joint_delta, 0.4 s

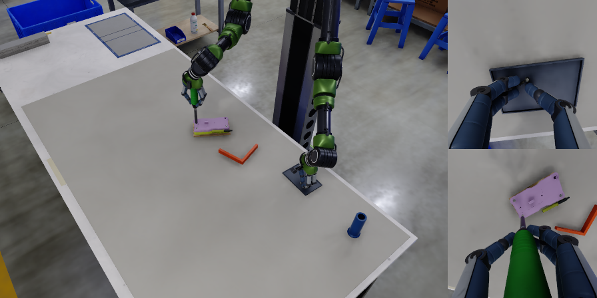R joints -30 23 73 -39 -92 -98, 576 -13 959, -1 1 -100, -57 82 2, 16, tips 0 -17 145, 12 16 146, -12 17 146. L joints 48 28 33 17 -98 23, 393 518 780, -1 0 -100, -27 -96 0, 8, tips 0 13 145, 12 -12 147, -12 -12 146. Torso joints 773. Base. Camera 1246 1074 1995, -42 -55 -73, -79 61 0

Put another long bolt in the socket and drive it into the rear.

R500500501500499499485t500510496i500494499m500490497 L499500496501504501497t500498500i500503500m500502500 B500500500
